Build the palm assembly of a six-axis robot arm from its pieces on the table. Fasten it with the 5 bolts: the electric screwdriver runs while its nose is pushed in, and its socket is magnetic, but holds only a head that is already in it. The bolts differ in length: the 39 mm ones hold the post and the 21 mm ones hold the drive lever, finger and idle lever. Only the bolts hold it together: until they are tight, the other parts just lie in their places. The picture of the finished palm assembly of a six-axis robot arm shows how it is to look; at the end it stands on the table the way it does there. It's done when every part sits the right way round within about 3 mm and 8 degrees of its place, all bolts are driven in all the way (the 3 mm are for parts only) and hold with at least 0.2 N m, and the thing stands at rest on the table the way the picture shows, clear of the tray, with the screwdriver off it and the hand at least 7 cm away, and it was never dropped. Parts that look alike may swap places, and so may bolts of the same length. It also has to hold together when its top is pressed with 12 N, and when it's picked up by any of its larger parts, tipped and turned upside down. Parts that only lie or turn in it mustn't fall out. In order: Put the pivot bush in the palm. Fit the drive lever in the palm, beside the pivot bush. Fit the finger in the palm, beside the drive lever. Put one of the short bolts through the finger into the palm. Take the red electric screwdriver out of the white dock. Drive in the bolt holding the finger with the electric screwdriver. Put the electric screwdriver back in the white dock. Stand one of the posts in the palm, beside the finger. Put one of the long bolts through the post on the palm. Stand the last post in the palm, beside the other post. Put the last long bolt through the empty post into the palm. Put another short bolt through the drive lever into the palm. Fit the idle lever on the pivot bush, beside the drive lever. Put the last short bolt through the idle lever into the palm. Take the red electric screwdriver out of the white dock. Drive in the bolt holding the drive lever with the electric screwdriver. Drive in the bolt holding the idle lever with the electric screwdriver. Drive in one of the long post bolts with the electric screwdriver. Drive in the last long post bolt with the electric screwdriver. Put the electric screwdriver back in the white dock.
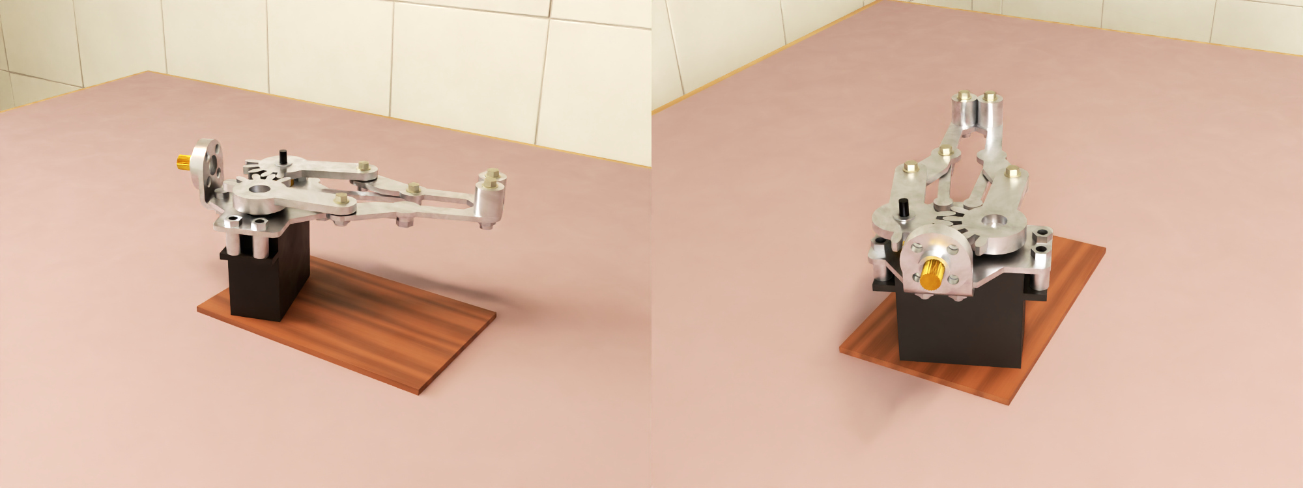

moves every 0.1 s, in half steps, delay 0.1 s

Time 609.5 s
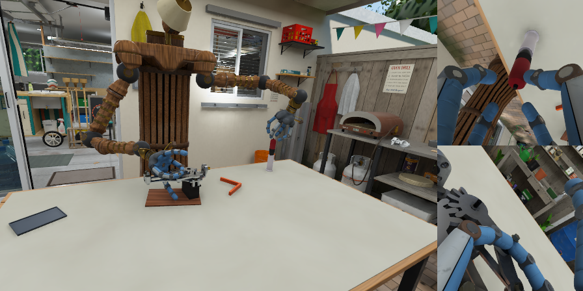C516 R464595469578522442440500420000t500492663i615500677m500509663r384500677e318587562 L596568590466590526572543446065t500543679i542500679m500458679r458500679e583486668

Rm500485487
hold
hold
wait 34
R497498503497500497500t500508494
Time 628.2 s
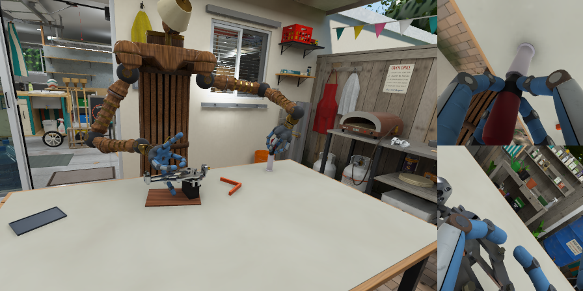C516 R462586474580513441440500420021t500480663i646500658m500521663r354500658e317589569 L596592590466590526572543446034t500527677i525500677m500474677r475501677e583499665

hold
Li470502481
Lm501531480
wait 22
Lm500531480
hold
hold
Lr526500485
hold
hold
hold
hold
hold
hold
hold
hold
hold
hold
Lt501475485
hold
hold
hold
hold
hold
hold
hold
hold
hold
hold
hold
hold
hold
hold
hold
Lt501475484
Lt501475484
Lt501475484
hold
Lt501475485
Lt501475485m501531480
Lt501475485
hold
hold
hold
hold
Lr525500486
hold
hold
hold
hold
Lt501475484
Lt501475484
Lt501475484
R489494507 L496482501
R476490519 L496464501t501475485
R458484531e459478517 L498440500t501475485e503468497
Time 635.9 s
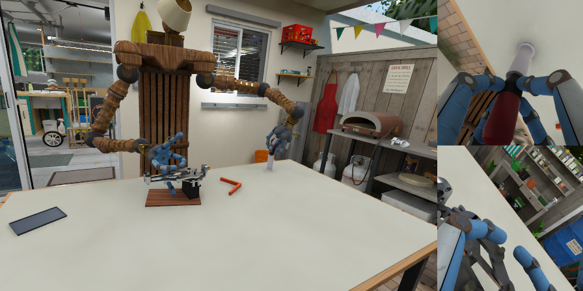C516 R462586474580513441440500420021t500480663i646500658m500521663r354500658e316589569 L596591589466590526572543446034t500527677i525500677m500474677r475501677e583499665

R446478540e437464514 L496422501502500501500
R444464541e428454500 L497412503
R448444538e425446480 L497410503
R460424529e433442457 L494410500t501475485
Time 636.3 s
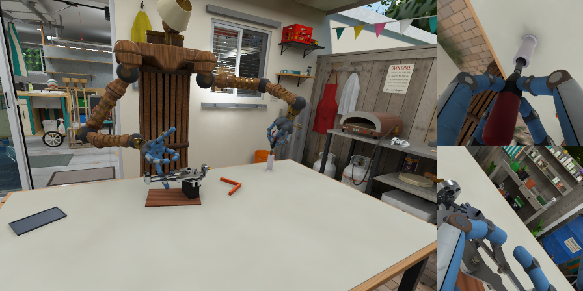C516 R451581482579513441440500420021t500480663i646500658m500521663r354500657e304582572 L596576589466590526572543446034t500527677i525500677m500474677r475501677e583490667

R474410519e453450446 L486414493t501475485e498430492
R462424505501500506500 L463438476502496501500t501475485e499430482
R436456493508500515500 L436468458502492500500t501475484m501530481e502462477
R420480485512498524500e422394452 L421486448500488498500t501475484e506488476
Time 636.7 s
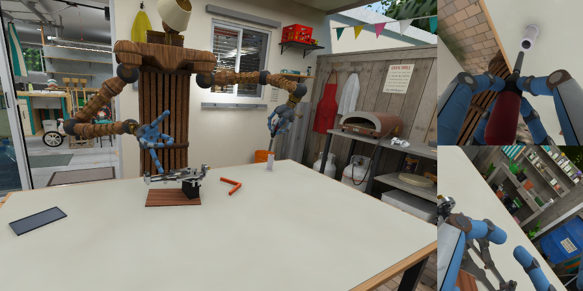C516 R443564486579515441440500420021t500480663i646500658m500521663r354500657e290569562 L592559587466590526573543447033t500528677i525500677m500475676r475501677e583476666

R412492485517498533500e428386458 L420488446500486498500t501475484
R408500488522498538500e437380454 L420490446500486498500t501475484
R412504487525498543500e449376445 L420492446500486498500t501475484
R414504485526496547500e462378441 L422492445499484496500t501475484
